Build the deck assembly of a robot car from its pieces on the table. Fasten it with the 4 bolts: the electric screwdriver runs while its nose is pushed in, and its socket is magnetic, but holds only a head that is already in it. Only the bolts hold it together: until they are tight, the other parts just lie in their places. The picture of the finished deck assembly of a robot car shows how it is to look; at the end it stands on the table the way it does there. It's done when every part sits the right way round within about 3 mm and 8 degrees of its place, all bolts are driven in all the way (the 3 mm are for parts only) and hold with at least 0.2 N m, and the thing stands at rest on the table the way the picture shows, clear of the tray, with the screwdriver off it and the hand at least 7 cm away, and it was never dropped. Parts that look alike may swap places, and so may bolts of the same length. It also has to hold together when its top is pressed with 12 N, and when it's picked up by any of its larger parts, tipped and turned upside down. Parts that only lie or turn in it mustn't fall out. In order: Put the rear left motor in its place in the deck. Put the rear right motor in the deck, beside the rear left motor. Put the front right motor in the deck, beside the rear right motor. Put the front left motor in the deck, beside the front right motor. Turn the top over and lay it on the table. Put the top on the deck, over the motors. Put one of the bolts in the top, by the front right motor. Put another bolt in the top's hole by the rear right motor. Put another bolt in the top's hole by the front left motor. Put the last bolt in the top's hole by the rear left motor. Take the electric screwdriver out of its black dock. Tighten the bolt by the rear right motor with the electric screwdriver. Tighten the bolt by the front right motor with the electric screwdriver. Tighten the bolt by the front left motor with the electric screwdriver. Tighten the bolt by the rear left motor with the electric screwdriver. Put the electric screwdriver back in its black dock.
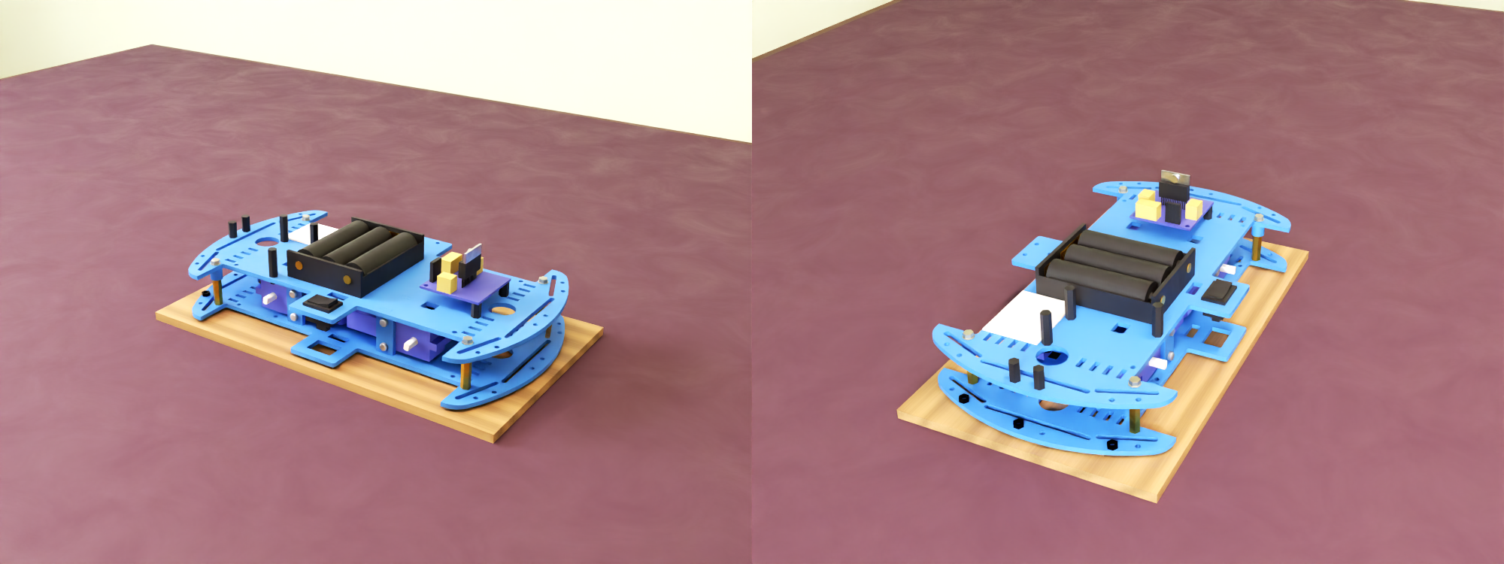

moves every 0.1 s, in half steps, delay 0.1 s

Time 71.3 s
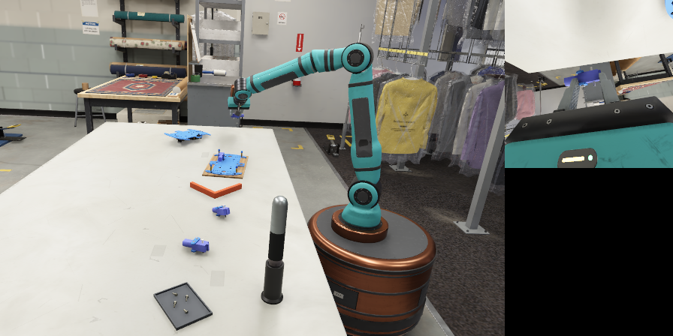C520 R483602746486570570403503477037

R491472376484484455500
R491474375485482456500
R489478371484482457500
R491482372483482458500
R490486370480482458500
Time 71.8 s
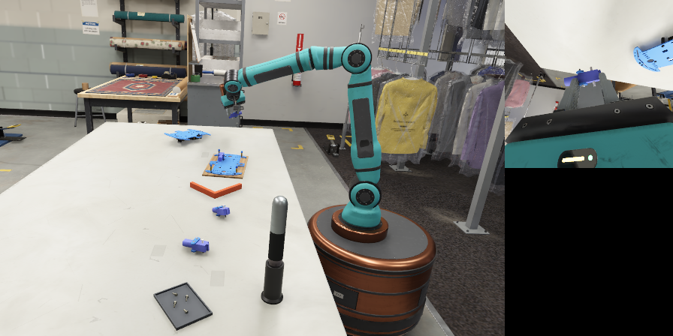C520 R480597721501579562411529464037

R491490368479482458500
R490492364477482460500
R492494364478482461500
R491496364476480462500
R490498365474480463500
